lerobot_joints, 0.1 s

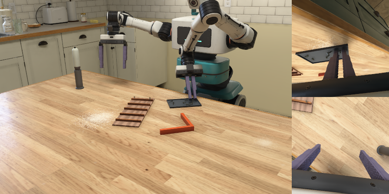R joints 136 73 -121 116 -76 83 13, 424 -328 889, 21 11 -97, 46 -89 0, 117. L joints 120 -7 -120 130 -91 90 -8, 337 120 780, 51 48 -72, -69 73 0, 11. Torso joints 204. Base. Camera 1455 799 1275, -71 -62 -35, -65 76 -3
{"right_j1.pos": 136.2, "right_j2.pos": 73.2, "right_j3.pos": -121.1, "right_j4.pos": 116.0, "right_j5.pos": -76.0, "right_j6.pos": 83.5, "right_j7.pos": 13.1, "right_grip.pos": 92, "left_j1.pos": 119.6, "left_j2.pos": -7.0, "left_j3.pos": -120.2, "left_j4.pos": 129.6, "left_j5.pos": -91.4, "left_j6.pos": 90.2, "left_j7.pos": -7.9, "left_grip.pos": 9, "t1.pos": 204.4, "forward.pos": 0.0, "left.pos": 0.0, "turn_left.pos": 0.0}

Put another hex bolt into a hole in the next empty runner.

{"right_j1.pos": 136.2, "right_j2.pos": 73.2, "right_j3.pos": -121.1, "right_j4.pos": 115.9, "right_j5.pos": -75.9, "right_j6.pos": 83.4, "right_j7.pos": 13.0, "right_grip.pos": 92, "left_j1.pos": 119.5, "left_j2.pos": -7.0, "left_j3.pos": -120.3, "left_j4.pos": 129.4, "left_j5.pos": -91.4, "left_j6.pos": 90.1, "left_j7.pos": -8.1, "left_grip.pos": 5, "t1.pos": 204.3, "forward.pos": -0.2, "left.pos": 0.0, "turn_left.pos": 0.0}
